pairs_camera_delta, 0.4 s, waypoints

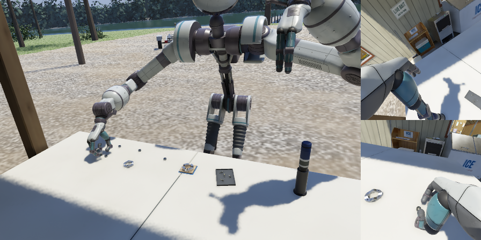R -405 181 1331, 37 91 16, -58 36 -73, 11, tips 24 36 133, 26 81 135, 8 54 93. L 331 -184 789, 8 91 40, 43 -39 81, 119, tips 21 14 152, 30 -130 154, 6 -130 154. Base. Camera 675, -8 -92 -39

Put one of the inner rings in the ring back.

R: position x=+8 y=+10 z=+0 rotation rx=+0.0 ry=+0.0 rz=+0.0 grip=+1 thumb thumb_x=+0 thumb_y=+0 thumb_z=+0 index index_x=+0 index_y=+0 index_z=+0 middle middle_x=+0 middle_y=+0 middle_z=+1 | L: position x=+0 y=+0 z=+0 | base forward=+0 left=+0 turn_left=+0.0
